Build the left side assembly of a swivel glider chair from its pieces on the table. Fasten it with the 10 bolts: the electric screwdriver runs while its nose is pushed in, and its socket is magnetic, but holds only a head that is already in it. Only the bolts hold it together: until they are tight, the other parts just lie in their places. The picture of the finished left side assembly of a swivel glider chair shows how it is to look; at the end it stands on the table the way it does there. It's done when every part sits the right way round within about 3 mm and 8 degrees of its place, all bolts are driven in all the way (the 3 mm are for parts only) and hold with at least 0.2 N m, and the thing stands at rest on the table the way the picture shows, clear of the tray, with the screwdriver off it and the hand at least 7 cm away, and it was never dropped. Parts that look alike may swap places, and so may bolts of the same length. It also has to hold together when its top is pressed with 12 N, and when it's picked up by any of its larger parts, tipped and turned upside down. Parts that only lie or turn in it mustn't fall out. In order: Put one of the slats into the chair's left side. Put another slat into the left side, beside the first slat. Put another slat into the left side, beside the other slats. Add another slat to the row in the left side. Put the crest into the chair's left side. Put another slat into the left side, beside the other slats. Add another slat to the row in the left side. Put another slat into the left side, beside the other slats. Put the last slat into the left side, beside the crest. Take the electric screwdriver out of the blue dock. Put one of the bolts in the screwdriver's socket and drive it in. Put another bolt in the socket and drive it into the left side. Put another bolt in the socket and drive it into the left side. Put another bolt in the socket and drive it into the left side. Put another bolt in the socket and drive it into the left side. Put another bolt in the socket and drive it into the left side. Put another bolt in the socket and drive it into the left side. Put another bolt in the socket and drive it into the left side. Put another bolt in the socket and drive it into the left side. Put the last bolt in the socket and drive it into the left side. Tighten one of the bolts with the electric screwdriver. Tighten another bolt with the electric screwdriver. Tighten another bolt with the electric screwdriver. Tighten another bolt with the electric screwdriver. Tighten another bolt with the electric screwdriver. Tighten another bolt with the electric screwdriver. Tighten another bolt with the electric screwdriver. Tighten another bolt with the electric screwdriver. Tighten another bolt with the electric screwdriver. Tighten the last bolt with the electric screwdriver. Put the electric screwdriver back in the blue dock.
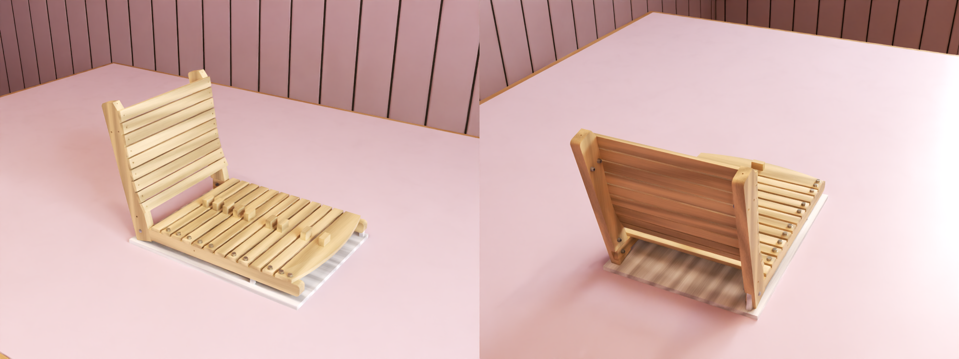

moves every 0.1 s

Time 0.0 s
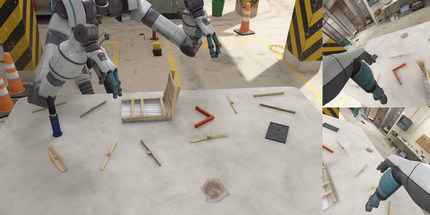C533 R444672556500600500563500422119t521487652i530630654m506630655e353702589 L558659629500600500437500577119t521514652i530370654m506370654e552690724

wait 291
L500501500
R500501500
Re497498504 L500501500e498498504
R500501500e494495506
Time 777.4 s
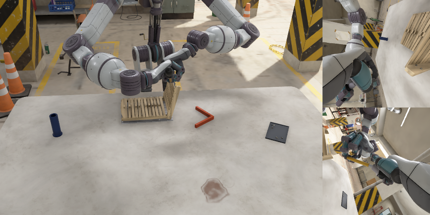C533 R527659547586550506532436570000t586617598i531558600m507549587e403648606 L514676574493570429599511501000t525450633i528434635m509445583e627659684

L500500498507500499500
L500498498512500499500
L500496497515500499500
L500496497515500498500
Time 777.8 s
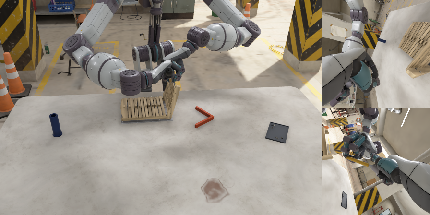C533 R527659547586550506532436570000t586617598i531558600m507549587e403648606 L514676574494581442600509502000t525450633i528434635m509445584e626654678

L500496497511500499500
L500495497507500499500
L500494498
L499494498501500500500t499497498
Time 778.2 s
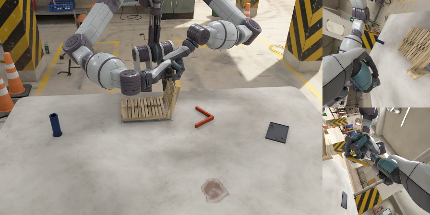C533 R527659547586550507532436569000t586617598i531558600m507549587e403648606 L514675574495586449600507502000t526450634i528434635m509445584e624650673

L499497497t499496498i500504498
Lm500500499
L501499497t499495498m500500498
L501499498t499497498i500502499
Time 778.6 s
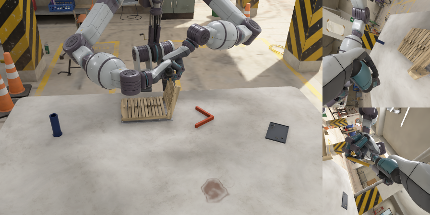C533 R527659547586550507532436569000t586617598i531558600m507549587e403647606 L513675574495586449600508502000t526449633i528436634m509445582e624650673

hold
Lm500500501
L500498498m500500502
hold
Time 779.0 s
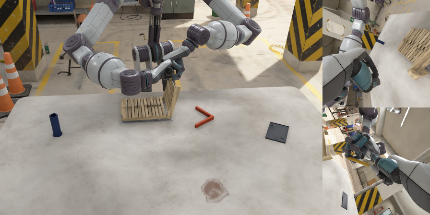C533 R527659547586550507532436569000t586617598i531558600m507549587e403648606 L513675574495586449600508502000t526449633i528437634m509445583e624650673

hold
hold
L501500500m500500499
L502502501t498497499i500500501
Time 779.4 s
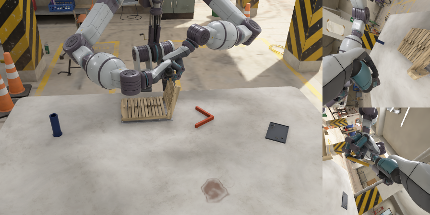C533 R527659547586550507532436569000t586617598i531558600m507549587e403648606 L513675574495586449600508502000t526450633i528437634m509445583e624650673

L502502502t498498499i500499501
L502502502m500500501
L501503502t499499499m500500503
L501504503
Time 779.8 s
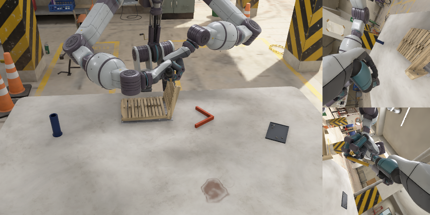C533 R527659547586550506532436569000t586617598i531558600m507549587e403648606 L514676575495586449600508502000t524449633i528436634m509445584e625651674

L501506507m500500503
L500508510i500500501m500500503
L500506507
Lm500500502
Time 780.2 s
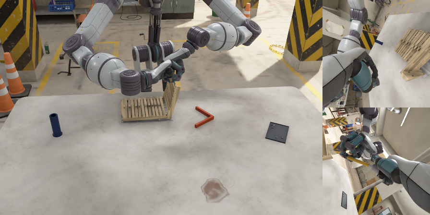C533 R527659547586550506532436569000t586617598i531558600m507549587e402648606 L514679578495586449600508503000t524450633i528435635m509445588e626652676

L500501500
Lm500500501
Lm500500501
hold
L500500502t500501500i499499500m500500501
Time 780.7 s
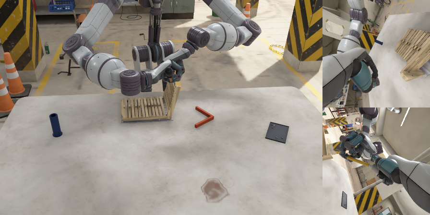C533 R527659547586550506532436569000t586617598i531558600m507549587e402648606 L514679578495586449600508503000t524450633i528435635m509445590e626652676

L500501504i499498500m500500502
L501501507t500504500i499494500m500500503
L501500508t500508500i499492500
L501499506i499493500
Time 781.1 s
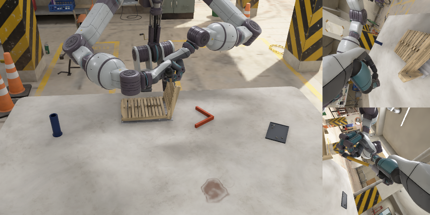C533 R527659547587550506532436569000t586617598i531558600m507549587e402648606 L514679580495586449600508503000t524454633i527429635m509445592e627653678

Lt500504500
hold
hold
hold
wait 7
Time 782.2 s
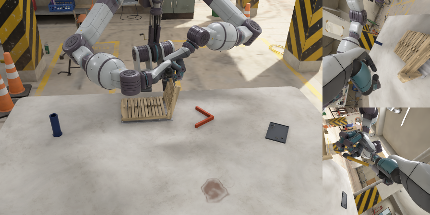C533 R527659547586550506532436569000t586617598i531558600m507549587e402648606 L515679581495586449600508503002t524458633i527426635m509445593e627653678

hold
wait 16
R500498499 L500500501
R500496497 L500498503
R498495497 L503497505
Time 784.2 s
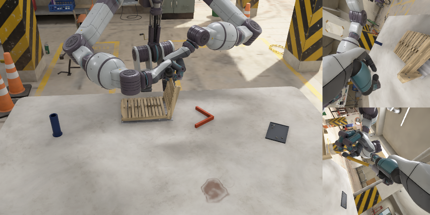C533 R527659546587550506532436569000t586617598i531558600m507549587e403648606 L515679581495586449600508503002t524458633i527426635m509445593e627653679

R493495502498498500500 L511498508501498500500
R488498512495496499500 L522501509502496501500
R484505526492493498500 L534506505503493502500
R482512538490491498500 L543512500504490503500
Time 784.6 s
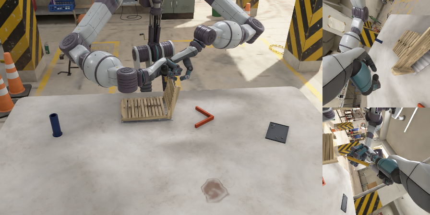C533 R521659554587548508525442577000t586617598i531558600m507549587e398647608 L526680584497588452599509511002t524458633i527426635m509445593e632652685

R483514544488489497500 L548516498505488504500
R484513547487488497500 L549518496505486504500
R483513549487488497500 L548519494506484504500
R482513549488488497500 L547519494506484504500
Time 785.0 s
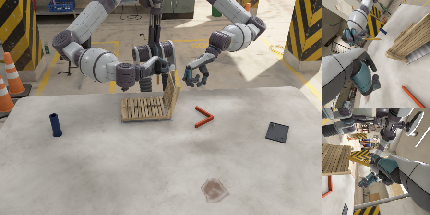C533 R514665575588546512509457590000t586617598i531558600m507549587e387647616 L547688582501591460593514533002t524458633i527426635m509445593e639654698

R482513549488487496500 L546517494506484503500
R482514548487487496500 L545517495506484503500
R482515547487487497500 L545518495506483504500
R482516547488487498500 L543520496506483504500
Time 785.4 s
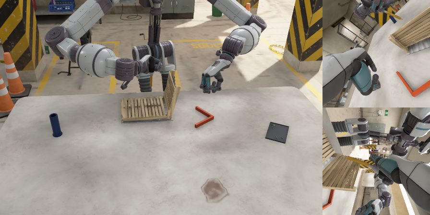C533 R508671593588543518493474596000t586617598i531558600m507549587e377645623 L565695580503595468583515553002t524458633i527426635m509445593e642654707

R482516547488488497500 L543518496506484504500
R481516547488489497500 L542517495506484504500
R480516546489489498500 L542517494506483504500
R479518545489489498500 L542517494506483503500
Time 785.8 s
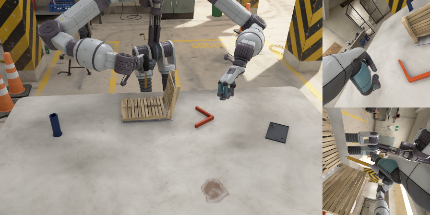C533 R499679616587542525475494597000t586617598i531558600m507549587e367639630 L586704578503598480564513576002t524458633i527426635m509445593e644655712

R480520544489489498500 L543516493506484503500e503498504
R480521543490490498500 L542515493506484504500
R479522540491491498500 L543516492506483504500
R480523534493493499500 L544517493507483504500
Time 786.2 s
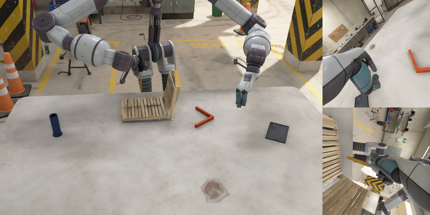C533 R490688634585542531462510592000t586617598i531558600m507549587e359632637 L604711576500600490543509590002t524458633i527426635m509445593e644655713

R484523525495495500500 L545517493506484504500
R488521516497497501500 L546518494506484503500
R494518507 L546519496506484503500
R498514501499499501500 L547519495506484503500
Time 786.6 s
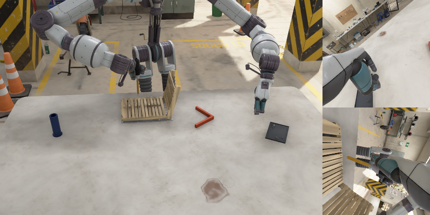C533 R486697640585543532459513590000t586617598i531558600m507549587e356629640 L624719574495600500519501598002t524458633i527426635m509445593e644655712

R500508499 L548521495506485503500
R500504499 L545523495505487503500e497498488
R501502500 L541522496504490502500
L535521497502492501500
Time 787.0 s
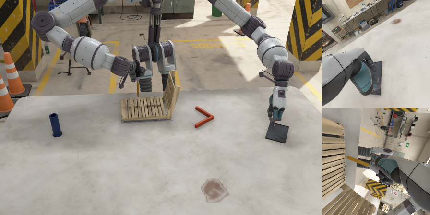C533 R486699640584543532459514590000t586617598i531558600m507549587e357632640 L643729572489599506502494600002t524458633i527426635m509445593e642655707

L525521498501495500500
R500500500 L515519498501497499500
L507516498
L502512499
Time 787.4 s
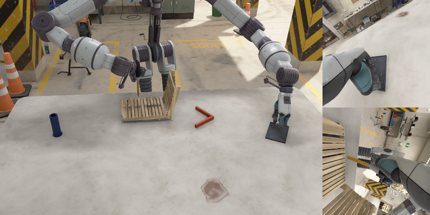C533 R486699640584543532459514590000t586617598i531558600m507549587e357632640 L649736571489599507498493600002t524458633i527426635m509445593e639657703

hold
L500501500
hold
hold
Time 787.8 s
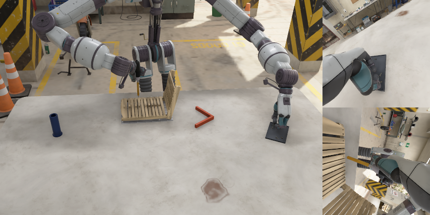C533 R486699640584543532459514590000t586617598i531558600m507549587e357632640 L649737571489599507498493600002t524458633i527426635m509445593e639657703

hold
hold
hold
hold
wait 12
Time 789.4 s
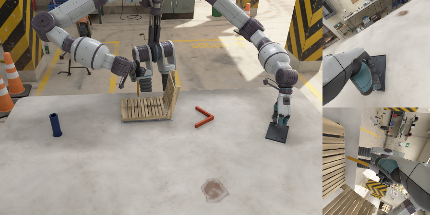C533 R486699640584543532459514590000t586617598i531558600m507549587e357632640 L649737571489599507498493600002t524458633i527426635m509445593e639657703

hold
hold
hold
hold
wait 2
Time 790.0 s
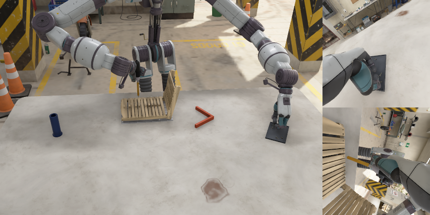C533 R486699640584543532459514590000t586617598i531558600m507549587e357632640 L649737571489599507498493600002t524458633i527426635m509445593e639657703

hold
hold
hold
hold
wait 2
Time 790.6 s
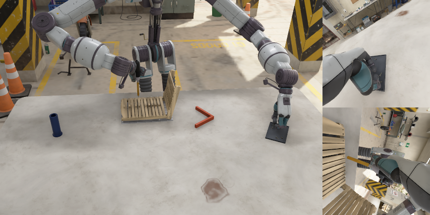C533 R486699640584543532459514590000t586617598i531558600m507549587e357632640 L649737571489599507498493600002t524458633i527426635m509445593e639657703

hold
hold
hold
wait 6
R500498500
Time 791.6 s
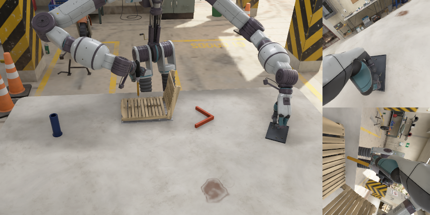C533 R486699640584543532459514590000t586617598i531558600m507549587e357632640 L649737571489599507498493600002t524458633i527426635m509445593e639657703

R500494500
R500491500
R500489499
R500489499
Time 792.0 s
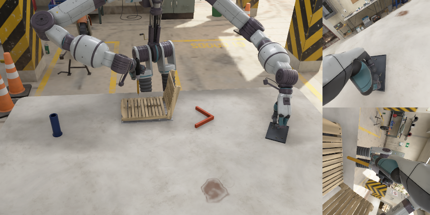C533 R486696640584543532459514590000t586617598i531558600m507549587e356630639 L649737571489599507498493600002t524458633i527426635m509445593e639657703

R500489500
R500490501
R500493501
hold
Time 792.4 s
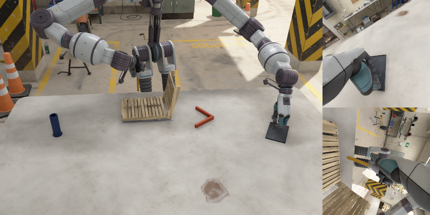C533 R486692640584543532459514590000t586617598i531558600m507549587e356628639 L649737571489599507498493600002t524458633i527426635m509445593e639657703

hold
hold
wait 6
R500501500
R500503500
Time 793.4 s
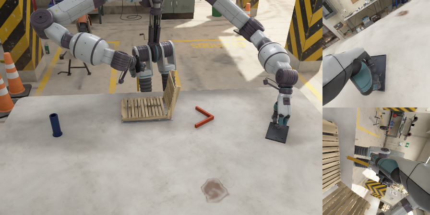C533 R486693640584543532459514590000t586617598i531558600m507549587e356628639 L649737571489599507498493600002t524458633i527426635m509445593e639657703

R499505500
R499506501
R499505501
R500505501
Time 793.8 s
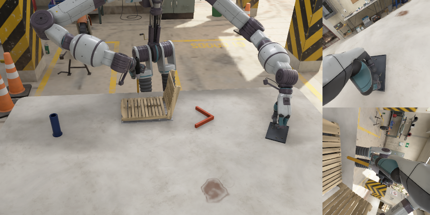C533 R486695640584543532459514590000t586617598i531558600m507549587e356629639 L649737571489599507498493600002t524458633i527426635m509445593e639657703

R500505501
R500506500
R500506499
R501506500
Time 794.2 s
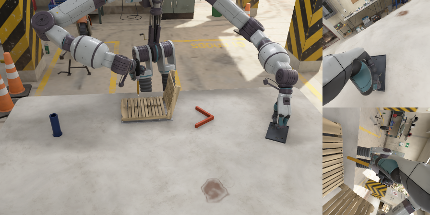C533 R486698640584543532459514590000t586617598i531558600m507549587e356631640 L649737571489599507498493600002t524458633i527426635m509445593e639657703

R501505500
R501505500
R501505500
R501504501
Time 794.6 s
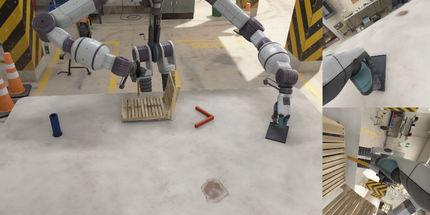C533 R487700640584543532459514590000t586617598i531558600m507549587e357633640 L649737571489599507498493600002t524458633i527426635m509445593e639657703

R501502501
hold
R500500500
R500500499
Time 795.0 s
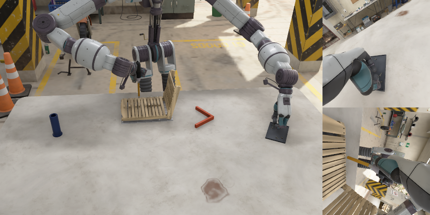C533 R487701641584543532459514590000t586617598i531558600m507549587e357634640 L649737571489599507498493600002t524458633i527426635m509445593e639657703

hold
hold
hold
R499499501
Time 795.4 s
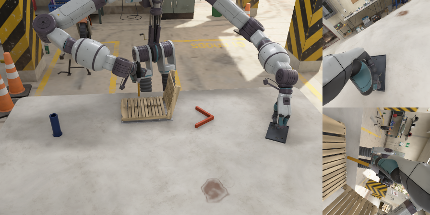C533 R487701640584543532459514590000t586617598i531558600m507549587e358634640 L649737571489599507498493600002t524458633i527426635m509445593e639657703

hold
R499499500
hold
hold
hold
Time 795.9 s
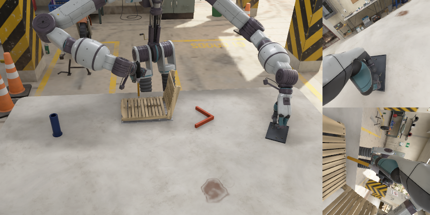C533 R487701641584543532459514590000t586617598i531558600m507549587e357633640 L649737571489599507498493600002t524458633i527426635m509445593e639657703

R501500500
hold
R500500500
R499500500
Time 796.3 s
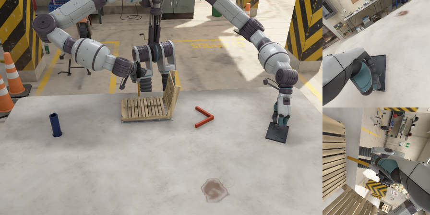C533 R487701641584543532459514590000t586617598i531558600m507549587e358634640 L649737571489599507498493600002t524458633i527426635m509445593e639657703

R499501500
hold
hold
R500501500
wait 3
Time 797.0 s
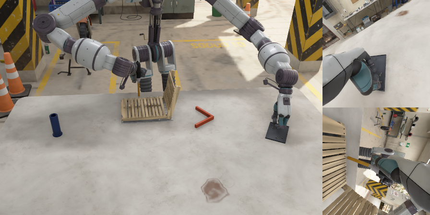C533 R487701641584544532458514590000t586617598i531558600m507549587e358634640 L649737571489599507498493600002t524458633i527426635m509445593e639657703

hold
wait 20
R499499500
R499497500
R500496500
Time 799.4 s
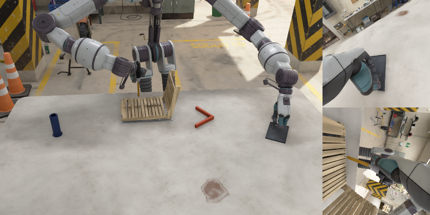C533 R487701641584544532459514590000t586617598i531558600m507549587e357633640 L649737571489599507498493600002t524458633i527426635m509445593e639657703

R500496500
hold
hold
hold
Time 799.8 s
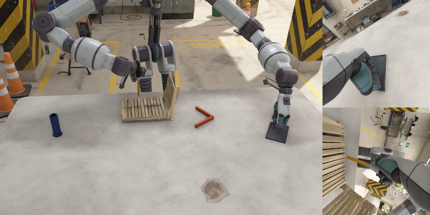C533 R487700641584543532459514590000t586617598i531558600m507549587e357633640 L649737571489599507498493600002t524458633i527426635m509445593e639657703

hold
hold
hold
hold
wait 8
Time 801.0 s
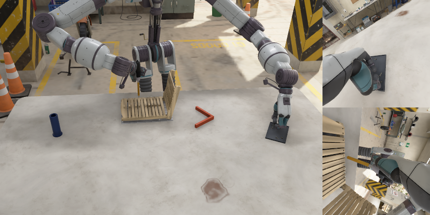C533 R487700641584543532459514590000t586617598i531558600m507549587e357633640 L649737571489599507498493600002t524458633i527426635m509445593e639657703

hold
hold
hold
hold
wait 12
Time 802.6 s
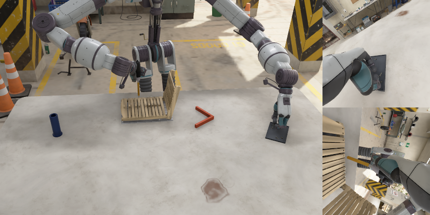C533 R487700641584543532459514590000t586617598i531558600m507549587e357633640 L649737571489599507498493600002t524458633i527426635m509445593e639657703

hold
hold
hold
R500501499
R500502499
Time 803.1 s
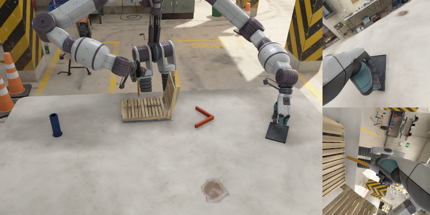C533 R487700640584543532459514590000t586617598i531558600m507549587e357633640 L649737571489599507498493600002t524458633i527426635m509445593e639657703

R500502500
R500501500
hold
R500500500
hold
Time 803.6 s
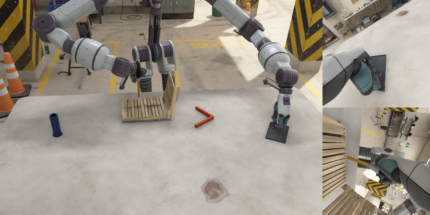C533 R487701640584543532459514590000t586617598i531558600m507549587e357633640 L649737571489599507498493600002t524458633i527426635m509445593e639657703

hold
hold
hold
R499500501
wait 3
